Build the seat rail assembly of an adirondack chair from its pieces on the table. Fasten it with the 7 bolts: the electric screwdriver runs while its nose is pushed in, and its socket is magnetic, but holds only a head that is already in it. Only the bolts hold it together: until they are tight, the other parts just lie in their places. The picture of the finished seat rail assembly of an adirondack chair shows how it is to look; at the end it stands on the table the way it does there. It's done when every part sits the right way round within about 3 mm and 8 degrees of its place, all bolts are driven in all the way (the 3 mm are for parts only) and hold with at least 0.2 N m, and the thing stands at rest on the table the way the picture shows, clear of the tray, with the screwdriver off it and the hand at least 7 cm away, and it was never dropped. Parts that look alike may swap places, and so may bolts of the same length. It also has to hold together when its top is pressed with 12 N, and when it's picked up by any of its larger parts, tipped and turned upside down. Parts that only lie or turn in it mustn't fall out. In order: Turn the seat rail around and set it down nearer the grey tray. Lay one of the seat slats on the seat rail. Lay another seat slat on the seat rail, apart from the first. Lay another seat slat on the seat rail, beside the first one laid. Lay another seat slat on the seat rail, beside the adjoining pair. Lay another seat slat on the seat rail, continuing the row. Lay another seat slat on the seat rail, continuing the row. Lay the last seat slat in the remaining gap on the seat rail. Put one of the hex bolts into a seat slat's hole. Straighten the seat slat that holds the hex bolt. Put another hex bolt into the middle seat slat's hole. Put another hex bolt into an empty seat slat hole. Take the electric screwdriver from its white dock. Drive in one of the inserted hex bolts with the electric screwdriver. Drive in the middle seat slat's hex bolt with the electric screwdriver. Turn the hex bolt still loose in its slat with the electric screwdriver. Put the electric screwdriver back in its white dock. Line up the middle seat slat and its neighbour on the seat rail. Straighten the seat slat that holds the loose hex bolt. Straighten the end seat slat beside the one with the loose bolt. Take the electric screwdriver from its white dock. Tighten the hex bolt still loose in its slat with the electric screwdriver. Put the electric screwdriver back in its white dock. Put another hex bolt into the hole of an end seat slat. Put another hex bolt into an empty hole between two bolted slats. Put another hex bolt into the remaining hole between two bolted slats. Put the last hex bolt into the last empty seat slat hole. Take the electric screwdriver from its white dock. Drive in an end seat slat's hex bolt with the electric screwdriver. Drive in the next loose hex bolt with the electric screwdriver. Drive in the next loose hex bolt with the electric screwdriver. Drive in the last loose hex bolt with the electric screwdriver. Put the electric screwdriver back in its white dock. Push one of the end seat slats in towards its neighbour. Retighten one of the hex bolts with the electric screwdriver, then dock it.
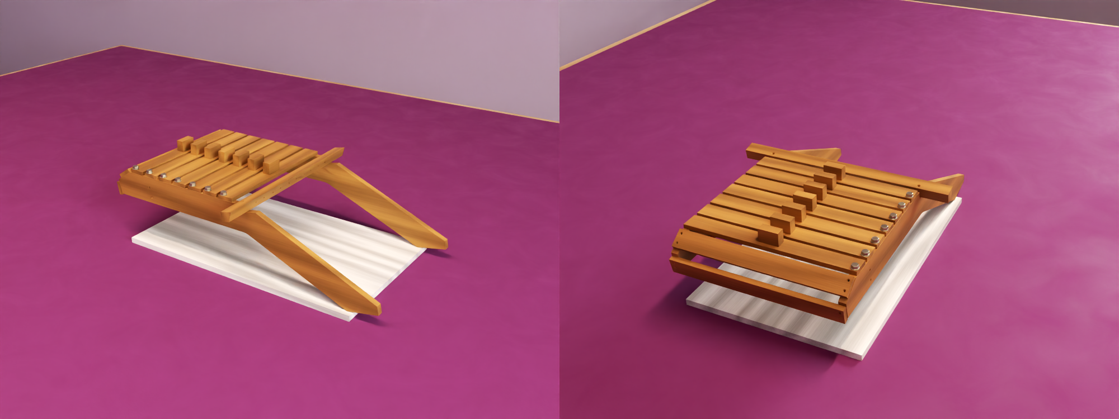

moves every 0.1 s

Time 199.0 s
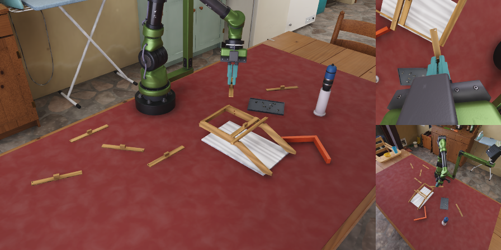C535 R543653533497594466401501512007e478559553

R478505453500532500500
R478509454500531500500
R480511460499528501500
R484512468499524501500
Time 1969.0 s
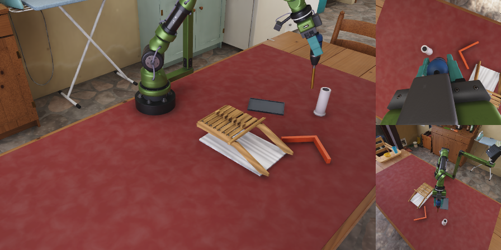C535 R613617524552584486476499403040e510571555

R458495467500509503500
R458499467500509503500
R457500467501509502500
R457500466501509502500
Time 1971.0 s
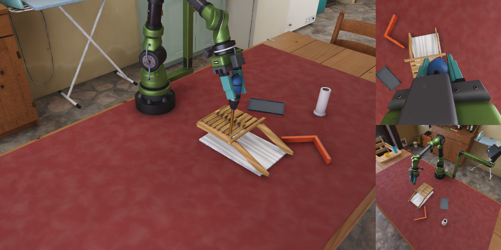C535 R539630471529590468430497428040e476559549

R499501501
hold
hold
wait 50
R499501501
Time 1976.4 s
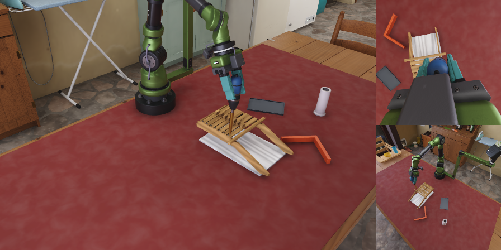C535 R539630472529590468430497428040e476559549

R499502501
R498504502
R497504503500500499500
R497502503
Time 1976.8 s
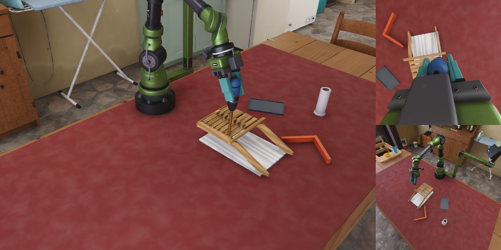C535 R538632472530590468430498428040e475559550

R498501501501500500500
R499500500
hold
hold
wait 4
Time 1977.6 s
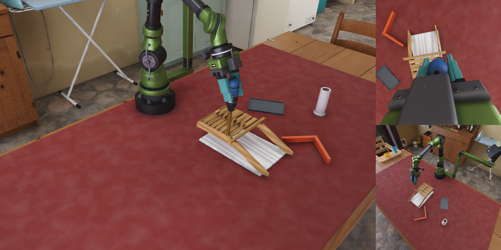C535 R537632473530590469430498428040e475559550

hold
hold
hold
hold
hold
hold
hold
hold
hold
hold
hold
R501498500
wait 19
R500500500
R500501500
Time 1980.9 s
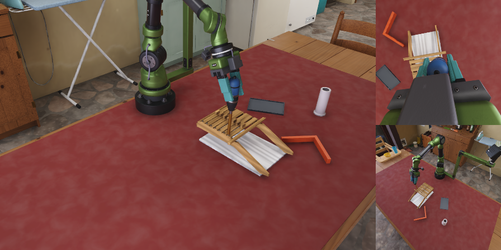C535 R538632473530590469430498428040e475559550

R500502500
hold
R500500500
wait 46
R501501500
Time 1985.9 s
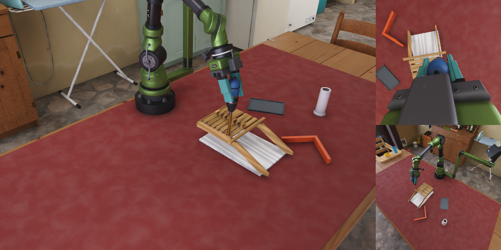C535 R538633473529590469430498428040e475559550

R501502500
R501503500
R500504500
R500504500
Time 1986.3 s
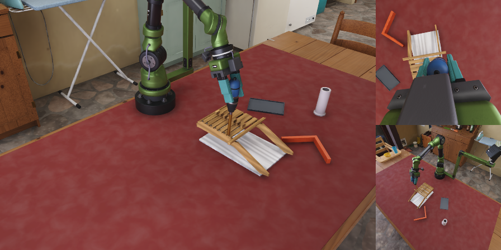C535 R538633473529591469430498428040e476559549

R500504500
hold
hold
hold
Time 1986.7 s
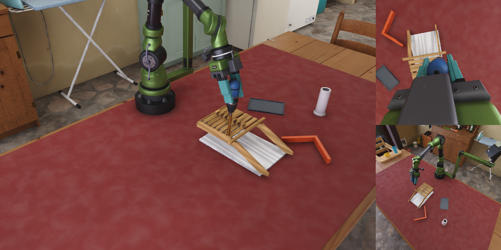C535 R538634473529591469430498428040e476559549

hold
R500502499
hold
R500503499
hold
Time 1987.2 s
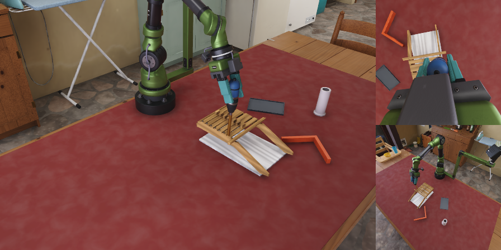C535 R538634473529591470431499428040e476559549

hold
R500503500
hold
hold
R501503500
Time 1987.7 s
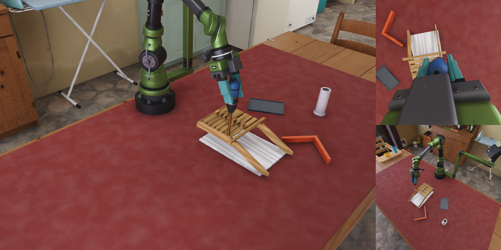C535 R538634473529591469430498428040e476559549

hold
R500504500
hold
R501504500
hold
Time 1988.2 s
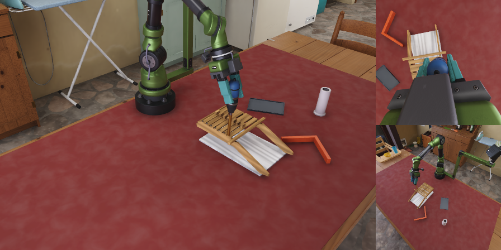C535 R538634473529591469430498428040e476559549

R501502500
R501500499
R501498499
hold
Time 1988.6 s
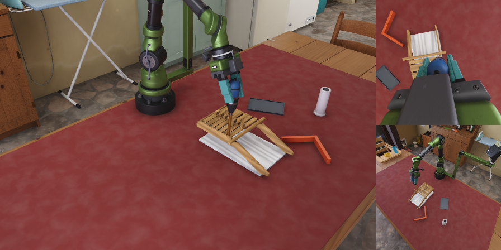C535 R538633472529591470430498428040e476559549

hold
hold
hold
hold
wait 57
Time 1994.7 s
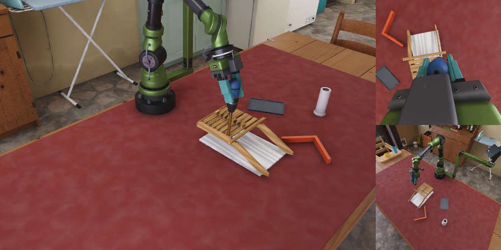C535 R538633472529591470430498428040e476559549

hold
hold
hold
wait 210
R501501498500500500500
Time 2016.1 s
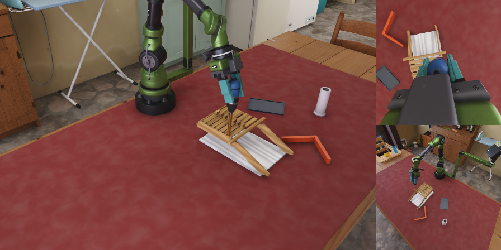C535 R538633472529591469430498428040e476559549

R503501496502500502500
R505501493504500504500
R508502490505501506500e531507491
R511502489507501508500
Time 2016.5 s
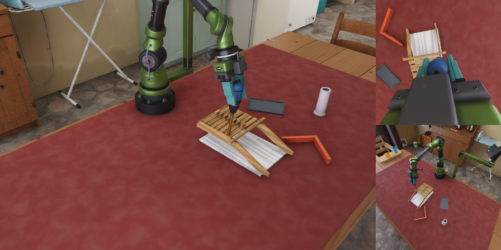C535 R540634470524594476430499428040e484561546

R514502488508500510500
R514502487509500510500
R515503487509500509500
R514504488510500509500
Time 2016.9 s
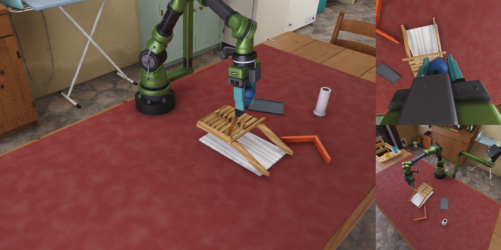C535 R545635465508599489430498428040e502569537

R513505490509500509500
R511505491507500507500
R509502493505500505500
R505497494503500503500
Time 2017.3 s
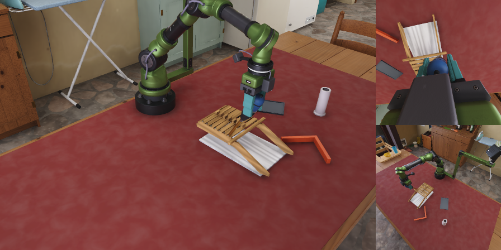C535 R550637461497600501431498428040e512579527

R501492498500500499500
R496487503496500495500
R494482510492499492500
R495479516490498490500
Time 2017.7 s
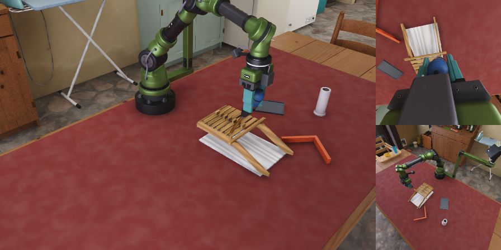C535 R550634461501600497431499428040e508574531

R502476523490497489500
R513474528492495491500
R525475529494493494500
R534477529496492496500
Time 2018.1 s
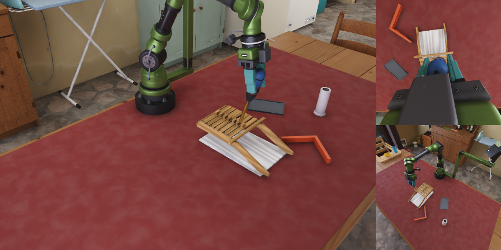C535 R553624472516598484435498424040e497565543

R539480529498491496500
R541484530498491496500
R541489532498491497500
R541492534498491497500
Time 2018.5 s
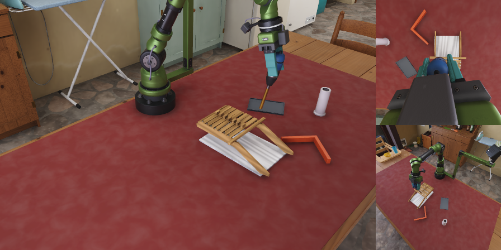C535 R572616486524596483447498415040e499566546

R540494535498492496500
R540496535498492496500
R539497535498491496500e514506510
R539498535498491496500
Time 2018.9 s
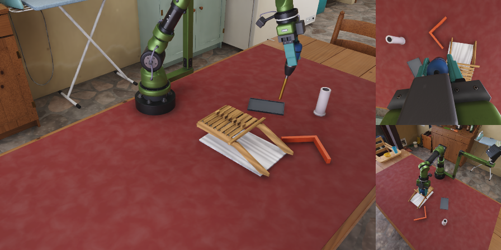C535 R589614501531594484457498410040e505568550

R540498533498491495500
R541500532499491496500
R541502531499492496500
R541505532499492496500
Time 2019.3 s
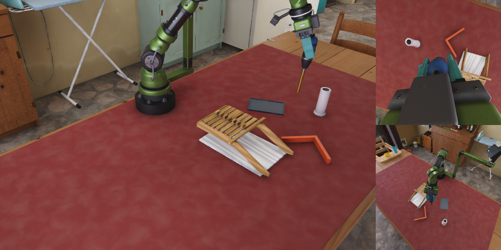C535 R606615515538591486469498405040e513573552

R541507534499491495500
R540509535499491495500
R540510534499491495500
R538511532499492496500
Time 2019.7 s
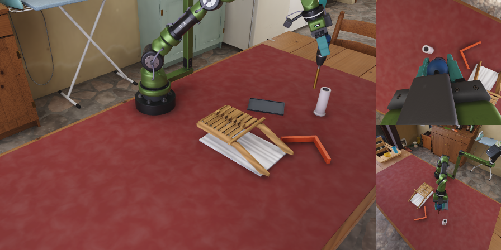C535 R624619529545589490482498402040e524582553

R533510528500493496500
R527508522500494497500
R519505514500496498500
R511503507500497498500
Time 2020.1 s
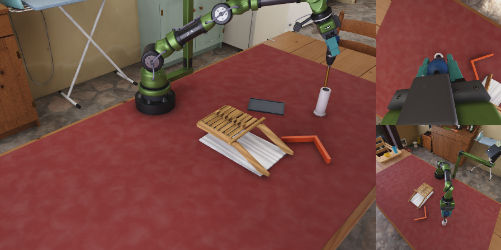C535 R636623539549587494490498401040e533594553

R505500503
hold
hold
hold
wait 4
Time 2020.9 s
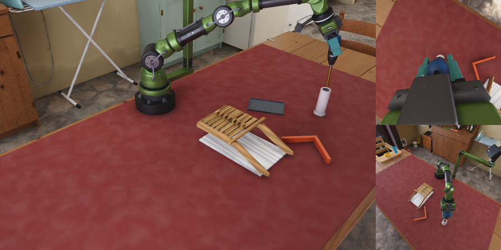C535 R637623540550586494491498400040e534595553

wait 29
R500500500
R500503501
R500507502
R500513501500500501500
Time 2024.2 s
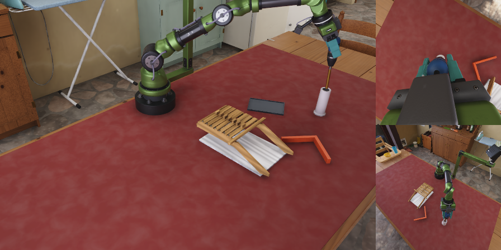C535 R637625540550586494491499400040e533594554

R501520500
R503526500500500503500
R505527501500500504500
R505528500500500504500
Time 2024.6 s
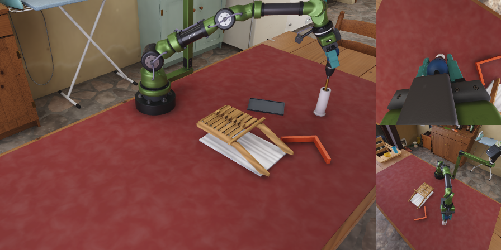C535 R638635540547588494492498400040e536598554

R504528499500500503500
R503526499500500502500
R503522500500500502500
R503517501
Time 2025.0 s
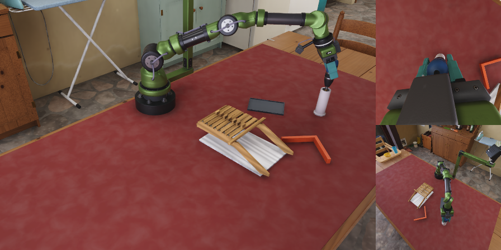C535 R640647540543590494492498400040e538603553

R502514500
R500511500
R498509501
R498506501
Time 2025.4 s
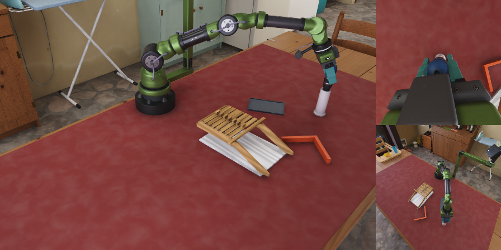C535 R640652540543590495492498400040e538603554

R499504500
hold
hold
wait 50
R501501499500500500524
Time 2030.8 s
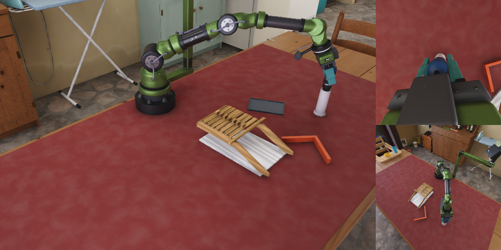C535 R640653540543590495492498400040e538603554

hold
hold
hold
hold
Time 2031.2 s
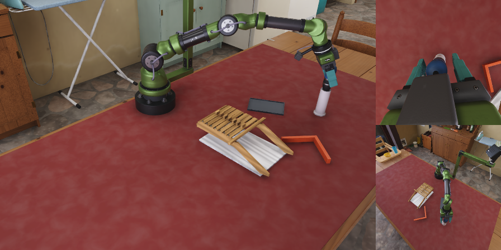C535 R640653540543590495492498400064e538603554

hold
R499499501
R498495501
R496488501
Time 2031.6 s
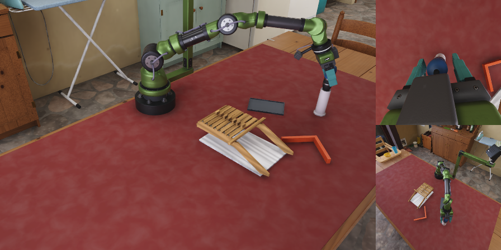C535 R640652540543590495492498400064e538602554

R492479501
R487471500
R485467500
R484466502e487480506
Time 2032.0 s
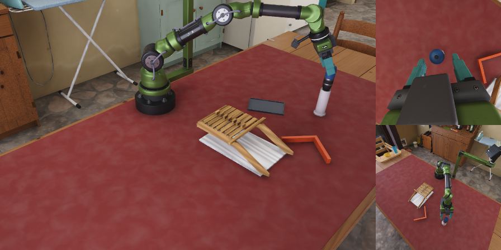C535 R634639540543590495492498400064e533594555

R485466503
R488468502
R492477500
R496486500
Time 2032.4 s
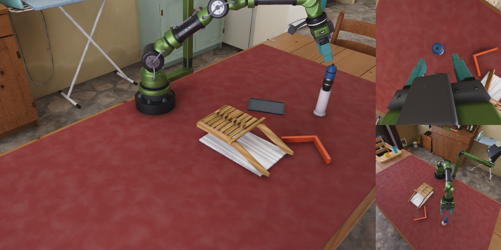C535 R630628541543590495492498400064e529588557

R498494500
hold
R500500500
hold
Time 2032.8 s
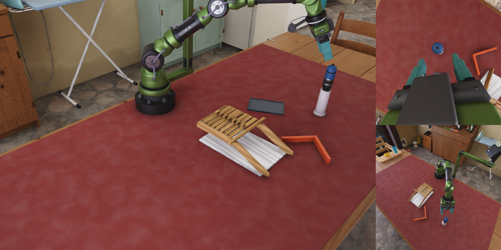C535 R629627541543590495492498400064e529588556

hold
hold
hold
hold
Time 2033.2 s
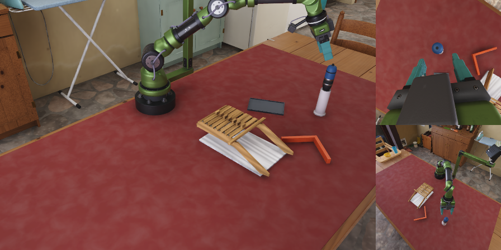C535 R629627541543590495492498400064e529588556

hold
hold
hold
hold
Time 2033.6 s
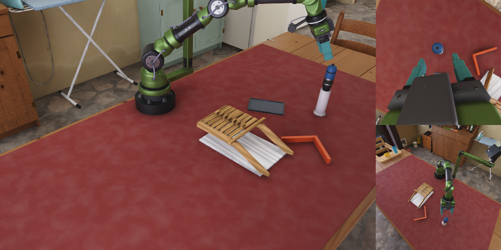C535 R629627541543590495492498400064e529588556

done
